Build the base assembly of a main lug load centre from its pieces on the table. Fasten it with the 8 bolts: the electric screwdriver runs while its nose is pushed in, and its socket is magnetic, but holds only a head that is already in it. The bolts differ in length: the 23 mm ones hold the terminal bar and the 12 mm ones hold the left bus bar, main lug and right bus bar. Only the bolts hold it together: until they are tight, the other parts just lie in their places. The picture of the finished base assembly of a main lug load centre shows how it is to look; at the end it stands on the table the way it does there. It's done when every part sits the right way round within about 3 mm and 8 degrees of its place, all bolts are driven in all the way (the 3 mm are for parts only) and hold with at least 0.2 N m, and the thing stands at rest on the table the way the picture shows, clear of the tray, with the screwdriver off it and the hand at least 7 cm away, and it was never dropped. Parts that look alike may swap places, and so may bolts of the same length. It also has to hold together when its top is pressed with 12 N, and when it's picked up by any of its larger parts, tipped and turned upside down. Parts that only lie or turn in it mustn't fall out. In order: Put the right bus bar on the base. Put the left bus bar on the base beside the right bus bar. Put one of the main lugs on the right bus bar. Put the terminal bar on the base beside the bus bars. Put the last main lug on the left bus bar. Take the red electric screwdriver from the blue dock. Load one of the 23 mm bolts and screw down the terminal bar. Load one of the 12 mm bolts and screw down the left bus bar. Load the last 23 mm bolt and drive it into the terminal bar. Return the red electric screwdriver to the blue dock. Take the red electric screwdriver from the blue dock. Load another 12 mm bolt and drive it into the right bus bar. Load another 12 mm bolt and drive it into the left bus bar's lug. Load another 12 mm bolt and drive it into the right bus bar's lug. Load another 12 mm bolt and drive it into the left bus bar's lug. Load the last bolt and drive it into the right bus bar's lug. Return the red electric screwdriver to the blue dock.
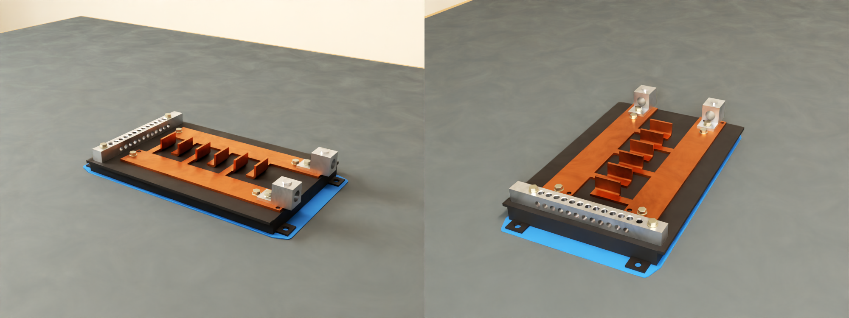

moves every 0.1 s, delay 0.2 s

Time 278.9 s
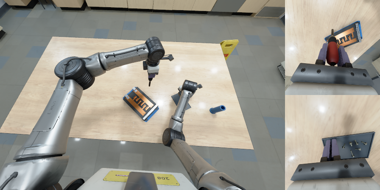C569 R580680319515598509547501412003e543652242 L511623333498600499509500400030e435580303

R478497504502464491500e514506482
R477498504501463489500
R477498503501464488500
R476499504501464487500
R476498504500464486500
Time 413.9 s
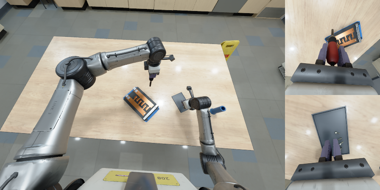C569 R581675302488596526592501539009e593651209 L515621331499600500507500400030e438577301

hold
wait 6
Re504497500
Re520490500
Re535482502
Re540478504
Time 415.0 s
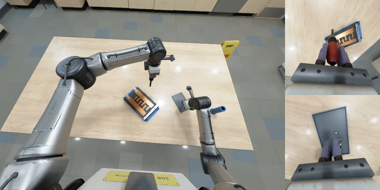C569 R580675302488596526592501539009e594651209 L515621331498600499508500400030e438577301

Re540475506
R499500500500500500500e538474508
Re535472510
Re532471511
Re529471513
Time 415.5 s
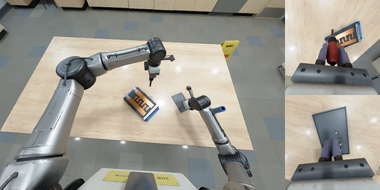C569 R580675302489596526592500539009e613639212 L515621331498600499508500400030e438577301

Re526471514
Re523471514
Re520471515
Re517472515
Re514474515
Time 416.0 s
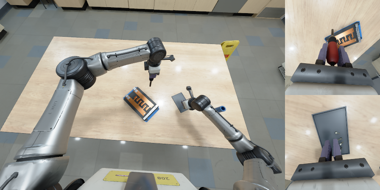C569 R580675302489596526592500539009e628624219 L515621331498600499508500400030e438577301

R500500500
Re504494504
hold
hold
hold
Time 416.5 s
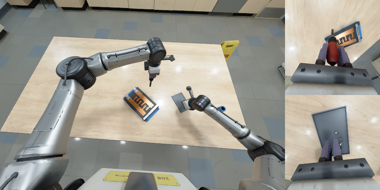C569 R580676302488596526592501539009e634614224 L515621331498600499508500400030e438577301

hold
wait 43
R501502500
R501504501500499500500
R500507501500497500500
R499509501500497500500
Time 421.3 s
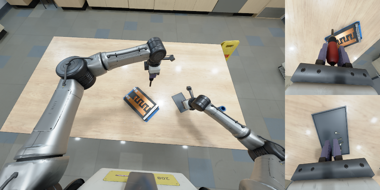C569 R581676302488596526592501539009e634614224 L515621331498600499508500400030e438577301

R500511501500497500500
R500511500
R500508500500499500500
R499505500
R499502500
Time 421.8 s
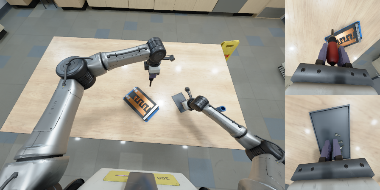C569 R580680303487596525590501543009e633616225 L515621331498600499508500400030e438577301

R500501500
hold
R500500500500500500491
R500500500
hold
hold
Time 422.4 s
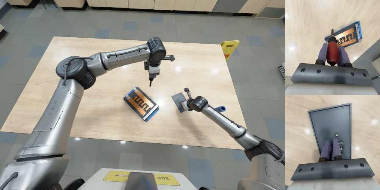C569 R580682302487596525590501543009e632616225 L515621331498600499508500400030e438577301

hold
hold
hold
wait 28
R500498501
R500495501
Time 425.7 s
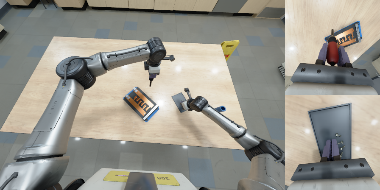C569 R580682302487596525590501543003e632616225 L515621331498600499508500400030e438577301

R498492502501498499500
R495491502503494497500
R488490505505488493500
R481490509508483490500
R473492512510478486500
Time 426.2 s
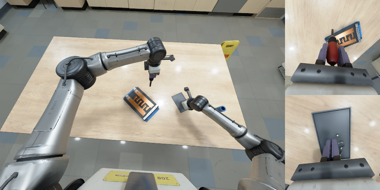C569 R580679303487596526589499545003e633615225 L515621331498600499508500400030e438577301

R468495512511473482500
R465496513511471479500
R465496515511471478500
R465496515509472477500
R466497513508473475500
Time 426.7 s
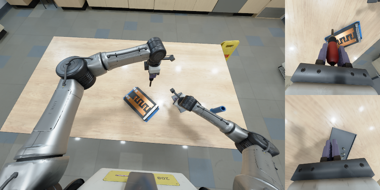C569 R566675309498592539561470573004e626620234 L515621331498600499508500400030e438577301

R467497513508473474500
R467497514507474473500
R466496515505475472500e469499535
R465496514504476471500
R464496514503477470500
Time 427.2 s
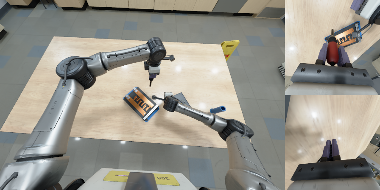C569 R545673317515580558492443582003e612624250 L515621331498600499508500400030e438577301

R464496513502478469500
R465496513502479469500
R466496514501480468500
R468497512500483470500
R472497510499486474500
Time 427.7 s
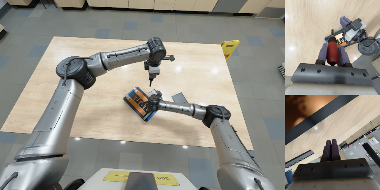C569 R528671323528566570436458565003e592622268 L515621331498600499508500400030e438577301

R479497507499490480500
R486498504499493486500
R492499502499496492500
R497500501
hold
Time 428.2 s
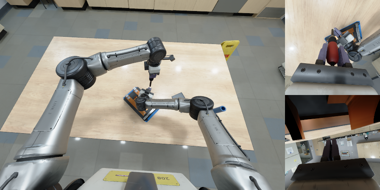C569 R513670328536550579410497543003e574618277 L515621331498600499508500400030e438577301

hold
hold
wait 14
R501499501
R502498501e501495503
R502497502
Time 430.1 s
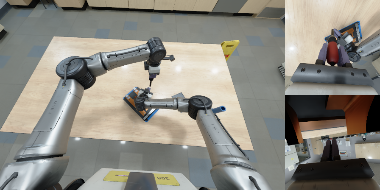C569 R512670329536550579409500542003e573618278 L515621331498600499508500400030e438577301

R502497503
R503497503499500500500
R502496502
R501496501
R501497501
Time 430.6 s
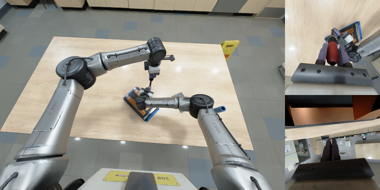C569 R513669330536550579409500542003e574616279 L515621331498600499508500400030e438577301

hold
R500498501
R500498501
R499498501 L499501500500498500500
R498498500 L500501500500494500500
R499498499 L500501500500490501500
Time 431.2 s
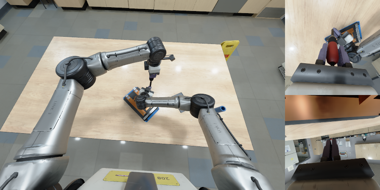C569 R513668330536551578409500542003e575615279 L515621331499600500508500400030e438577301

R500499498 L500501500500486500500
R502499498 L500502501500484500500
R502499499 L500502501500483500500
R501499501 L500501501501483500500
R500499501 L499501500501483501500
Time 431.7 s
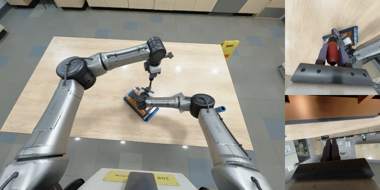C569 R513668330536551578409500542002e575615279 L515621331499600498527499404030e438578301

L499501500500483501500
L499500500500484501500
R500499500 L500500500500484501500e501498500
L500500500500484501500
L500499500500484501500
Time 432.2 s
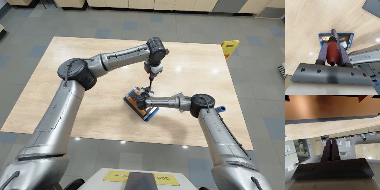C569 R514667330536550578409500542003e575615279 L514621331499600499555499417030e438579301

L500499500500483500500
L500499500500484500500
L500499500500484500500
L500499500500484501500
L500499500500484501500
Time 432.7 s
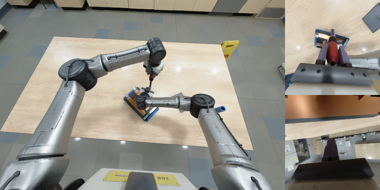C569 R513668330536550579409500542000e575615279 L514621330500600498578499437030e438580301

L500499500500484500500
L500499500500484500500
R500500501 L500499500500488501500e500498501
R500499501 L500499500500494501500
hold
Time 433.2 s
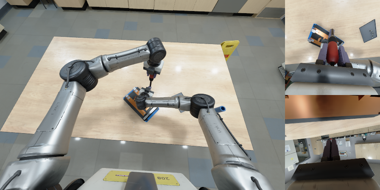C569 R513668330536550578409500542000e575615279 L514621330500600498593499463030e439581301

R500498501
hold
hold
hold
hold
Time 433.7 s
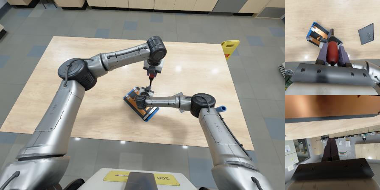C569 R514669331536550579409500542000e575617281 L514622332500600498595499469030e439582302

hold
hold
hold
hold
hold
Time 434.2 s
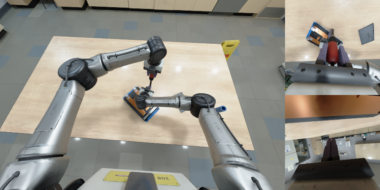C569 R514669331536550579409500542000e575617281 L514622331500600498595499468030e439582302

hold
hold
hold
hold
hold
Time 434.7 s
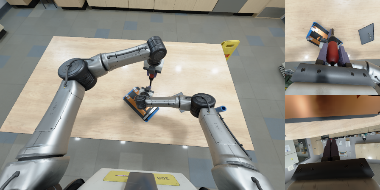C569 R514669332536550579409500542001e575617281 L514622331500600498595499468030e439582302

R500500500500500500515
R500500500500500500511
hold
hold
hold
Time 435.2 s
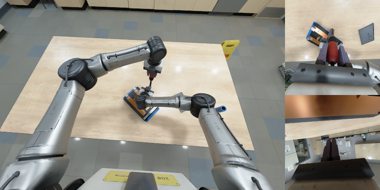C569 R514669332536550578409500542002e575617281 L514623331500600498595499468030e439582302

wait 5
R499500499
R498500497
R498499492500500500503
R498497485499500501500
R500495477497501503500
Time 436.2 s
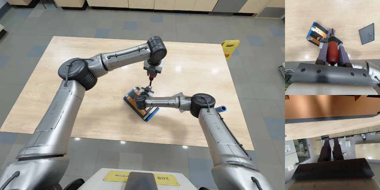C569 R513669331536550579409500542013e575617281 L514623331500600498595500468030e439582302

R504494469496501506500
R509494462494502508497 L500500498500502500500
R514493456491502510500 L501500495500506500500
R518492453490503512500 L501501488500511500500
R521493453489503513500 L502502481500518500500
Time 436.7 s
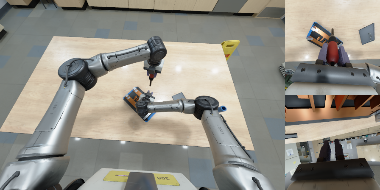C569 R514666317533558575410496543016e581620278 L514623331500600498595500467030e439582302

R525495458487504514500 L503504475500524500500
R531498466484505515500 L504504471500529500500
R538502474482507516500 L505503468500532500500
R544505480480508518500e558482465 L505503467499532500500
R547505485479508518500 L504504467499532500500
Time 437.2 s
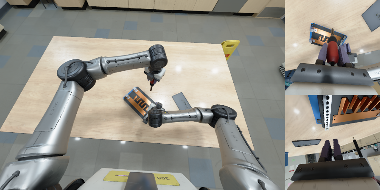C569 R526663294520580557415484551010e602622266 L516624321499600499577500436030e437583302

R548505488478509517500 L504504468500532500500e500499500
R546506493478509516500 L503506471500530500500
R544507501480508514500 L502508475500525500500
R542508512482507511500 L502512481499518500500
R539510522484507509500 L501513488499512500500
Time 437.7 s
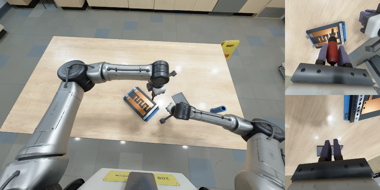C569 R550666286498598521430483570010e630609247 L518627304499600499528500404030e437584302

R536511529485506508500 L500513494500507500500
R535512531487505507500 L500510498
R531513527489504505500 L500507499
R525513521491503504500
R516511514493502502500
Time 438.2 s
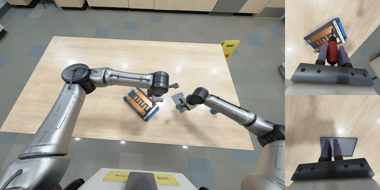C569 R569671296483598495440493580010e636602243 L519633298499600499507499400030e437588301

R508509508496502501500
R503506504
hold
R500501500
hold
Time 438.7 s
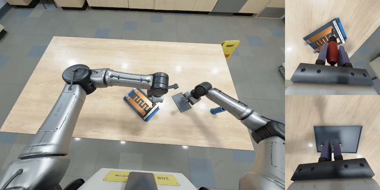C569 R579677304477596483444501583010e633604246 L519635298498600499508499400030e437589301

hold
hold
hold
hold
hold
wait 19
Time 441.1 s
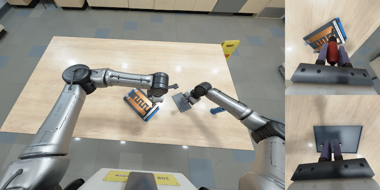C569 R579677304477596484444501583010e633604246 L519635298499600499508499400030e437589301

hold
hold
hold
hold
hold
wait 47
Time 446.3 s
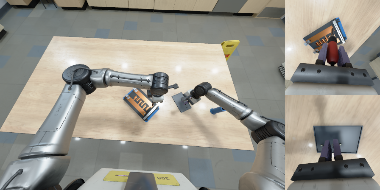C569 R579677304477596484444501583010e633604246 L519635298499600499508499400030e437589301

hold
hold
hold
hold
hold
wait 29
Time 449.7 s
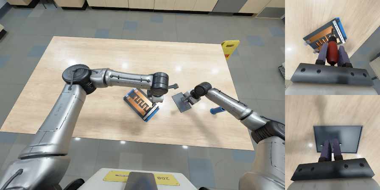C569 R579677304477596484444501583010e633604246 L519635298499600499508499400030e437589301

hold
hold
hold
hold
hold
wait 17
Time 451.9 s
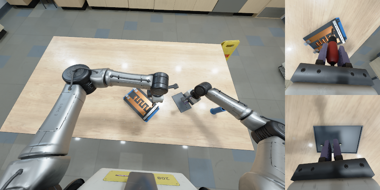C569 R579677304477596484444501583010e633604246 L519635298499600499508499400030e437589301

hold
hold
hold
hold
hold
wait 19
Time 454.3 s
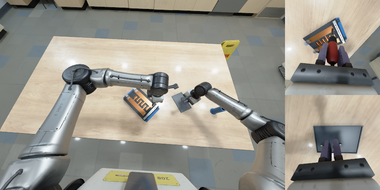C569 R579677304477596484444501583010e633604246 L519635298499600499508499400030e437589301

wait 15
L499500500
L499502500
L499503501
L500503501
L500503500
L500503500
L500503500
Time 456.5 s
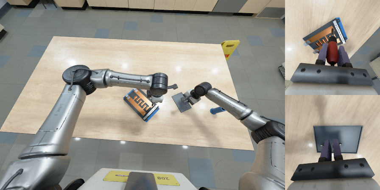C569 R579677304477596484444501583010e633604246 L518636298498600499508499400030e437589301

hold
hold
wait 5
L500501500
L500503500
L500506500
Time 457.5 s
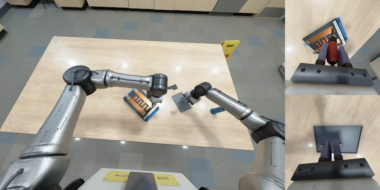C569 R579677304477596484444501583010e633604246 L518637298498600499508499400030e437590300

L500507500
L500507500
L500507500
hold
L500505499
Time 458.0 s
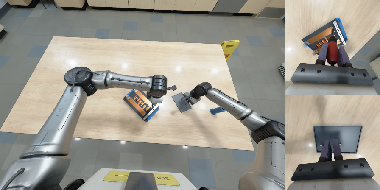C569 R578674302477596484445501583010e633602244 L518637296498600499507499400030e437589299

hold
hold
L499506499
hold
hold
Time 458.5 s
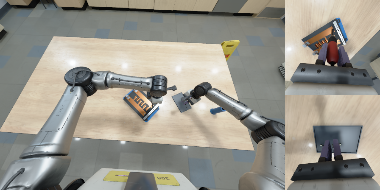C569 R579677304477596484444501583010e633604246 L519640298498600499508499400030e437592300

hold
L500506498
hold
hold
hold
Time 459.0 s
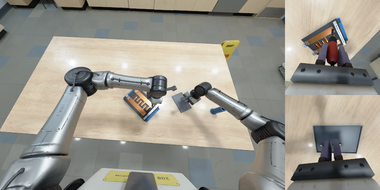C569 R579677304477596484444501583010e633604246 L518640298498600499508500400030e437592300

L499506499
hold
hold
L500506499
hold
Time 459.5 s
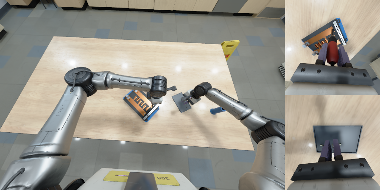C569 R579677304477596484444501583010e633604246 L518640298498600499508500400030e437592300

L500506499
hold
L499506499
hold
L499506499
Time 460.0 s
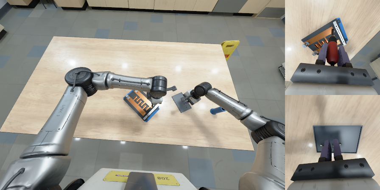C569 R579677304477596484444501583010e633604246 L519641298498600499508500400030e437592300

hold
L500506499
L499507499
R500500499 L499506499
hold
